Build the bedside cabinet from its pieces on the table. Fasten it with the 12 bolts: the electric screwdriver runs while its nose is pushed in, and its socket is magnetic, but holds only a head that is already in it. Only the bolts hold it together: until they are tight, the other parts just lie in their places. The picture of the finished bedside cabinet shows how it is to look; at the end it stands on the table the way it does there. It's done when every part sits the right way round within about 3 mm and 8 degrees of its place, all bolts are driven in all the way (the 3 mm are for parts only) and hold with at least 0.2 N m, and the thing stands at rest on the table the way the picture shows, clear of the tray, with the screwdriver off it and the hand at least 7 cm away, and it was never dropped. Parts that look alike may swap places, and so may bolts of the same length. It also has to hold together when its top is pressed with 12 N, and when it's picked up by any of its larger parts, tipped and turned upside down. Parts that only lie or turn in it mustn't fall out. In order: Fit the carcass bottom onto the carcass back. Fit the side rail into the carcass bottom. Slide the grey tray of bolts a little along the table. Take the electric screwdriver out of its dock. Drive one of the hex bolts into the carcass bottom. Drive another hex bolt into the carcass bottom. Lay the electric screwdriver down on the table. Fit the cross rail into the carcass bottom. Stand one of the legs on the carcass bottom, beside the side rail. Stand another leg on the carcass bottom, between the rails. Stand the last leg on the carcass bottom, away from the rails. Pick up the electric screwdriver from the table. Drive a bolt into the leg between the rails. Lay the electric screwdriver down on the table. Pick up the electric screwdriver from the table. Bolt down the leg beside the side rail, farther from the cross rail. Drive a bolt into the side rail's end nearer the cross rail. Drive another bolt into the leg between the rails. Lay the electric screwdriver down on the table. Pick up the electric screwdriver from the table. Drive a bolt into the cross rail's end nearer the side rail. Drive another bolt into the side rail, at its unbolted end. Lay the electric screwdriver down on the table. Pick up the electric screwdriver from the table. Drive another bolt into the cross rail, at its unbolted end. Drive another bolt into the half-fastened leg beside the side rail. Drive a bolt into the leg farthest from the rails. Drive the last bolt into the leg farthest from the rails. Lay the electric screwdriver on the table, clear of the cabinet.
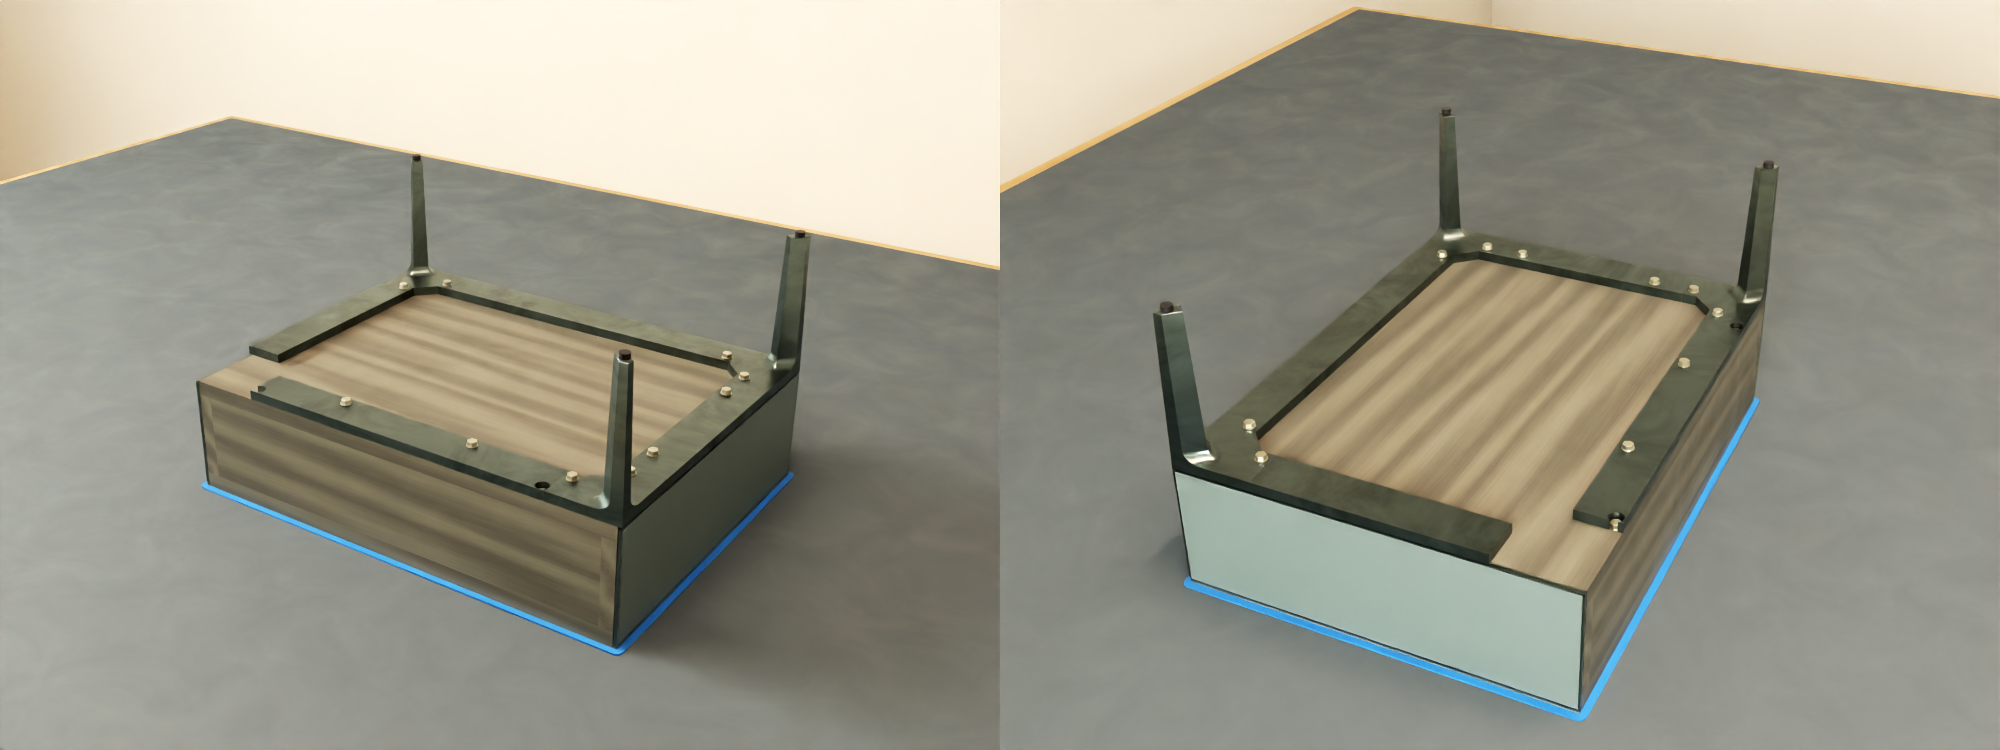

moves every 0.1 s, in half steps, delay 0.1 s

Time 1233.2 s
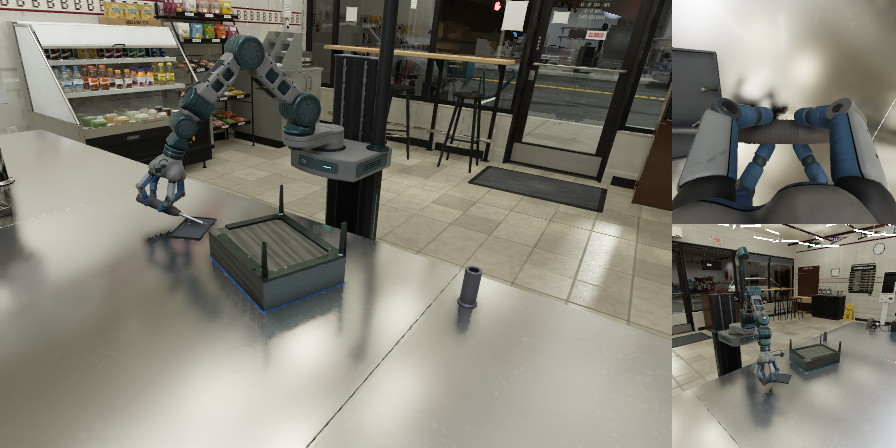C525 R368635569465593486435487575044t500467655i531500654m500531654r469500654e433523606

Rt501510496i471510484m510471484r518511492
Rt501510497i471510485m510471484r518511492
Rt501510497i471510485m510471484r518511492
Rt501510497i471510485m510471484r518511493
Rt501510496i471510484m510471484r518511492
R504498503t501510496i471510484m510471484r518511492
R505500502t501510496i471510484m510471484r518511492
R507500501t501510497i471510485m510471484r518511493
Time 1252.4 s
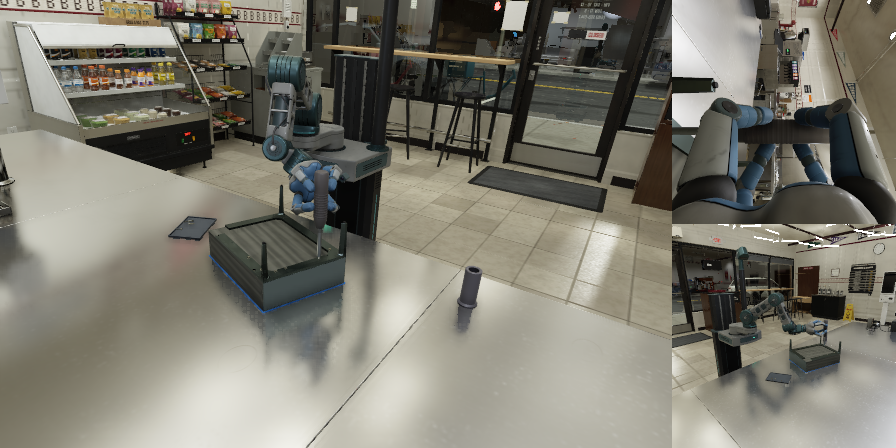C525 R497590485526499404432429482044t500467655i531500654m500531654r469500654e468534576

Rt501510496i471510484m510471484r517511492
Rt501510496i470510484m510471484r517511492
Rt501510497i470510484m510470484r517511493
Rt501510497i470510484m510471484r517511493
R498508501t501510496i470510484m510471484r517511492
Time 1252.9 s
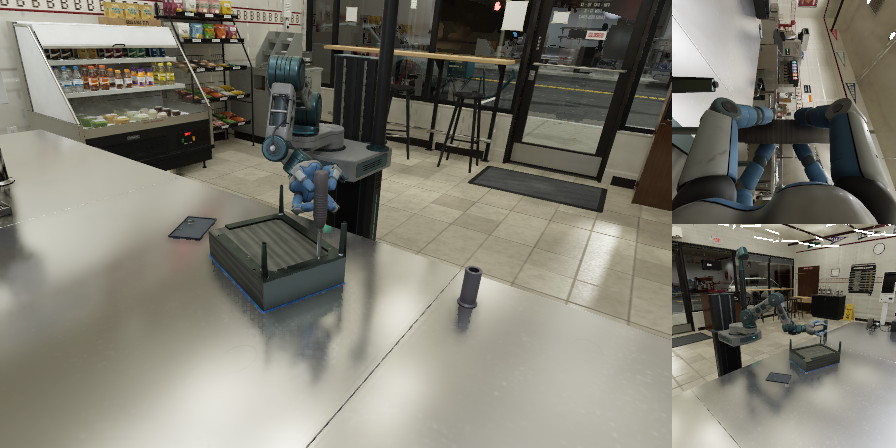C525 R497590485526498404432429483044t500467655i531500654m500531654r469500654e468534576

R498510501t501510496i470510484m510471484r517511493
Rt501510496i470510484m510471484r517511493
R500508500t501510497i470510484m510471484r517511493
R500508500t501510497i469510484m510471484r517511493
R500510500t501510497i470510484m510471484r517511493
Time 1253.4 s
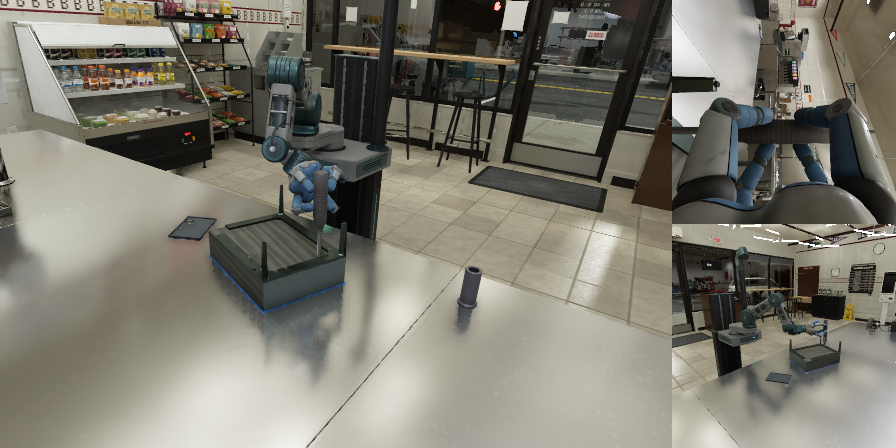C525 R497590485526498404432429483044t500467655i531500654m500531654r469500654e468534576

Rt501510496i470510484m510470484r517511493
Rt501510496i470510484m510470484r517511493
Rt501510496i470510484m510470484r517511493
R500510500t501510497i470510484m510471484r517511493
Rt501510497i470510484m510471484r517511493
